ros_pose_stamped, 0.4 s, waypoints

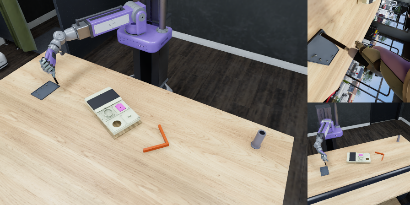R 749 -205 142, 79 -44 -43, 46 89 -7, 0, tips 65 96 79, 22 47 88, 5 38 83, -11 36 79, -28 40 74. Base. Camera 1409 915 1021, -62 -34 -71, -49 87 1
pose: {position: {x: 0.7486, y: -0.2048, z: 0.1418}, orientation: {x: 0.180, y: 0.826, z: -0.155, w: 0.512}}
gripper: {position: 0.0000}
thumb: {thumb_x: 0.0650, thumb_y: 0.0956, thumb_z: 0.0788}
index: {index_x: 0.0215, index_y: 0.0469, index_z: 0.0882}
middle: {middle_x: 0.0053, middle_y: 0.0380, middle_z: 0.0831}
ring: {ring_x: -0.0109, ring_y: 0.0365, ring_z: 0.0792}
little: {little_x: -0.0281, little_y: 0.0403, little_z: 0.0745}
base: {forward: 0.0000, left: 0.0000, turn_left: 0.000}

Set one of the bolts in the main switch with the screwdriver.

pose: {position: {x: 0.7674, y: -0.2566, z: 0.1080}, orientation: {x: 0.325, y: 0.878, z: -0.118, w: 0.331}}
thumb: {thumb_x: 0.0644, thumb_y: 0.0961, thumb_z: 0.0800}
index: {index_x: 0.0216, index_y: 0.0454, index_z: 0.0847}
middle: {middle_x: 0.0053, middle_y: 0.0374, middle_z: 0.0784}
ring: {ring_x: -0.0110, ring_y: 0.0362, ring_z: 0.0761}
little: {little_x: -0.0281, little_y: 0.0399, little_z: 0.0734}
